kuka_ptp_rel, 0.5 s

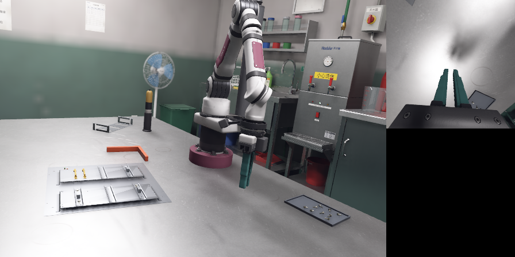R joints -67 31 116 -11 36 -55, 143 331 67, 2 1 -100, -91 -41 -2, 11. Camera 711 862 376, -57 -79 -22, -82 56 10

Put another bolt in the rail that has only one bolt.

PTP_REL {A1 -15.14, A2 6.48, A3 -13.35, A4 -2.37, A5 8.62, A6 -14.82}
GRIP(15.4)
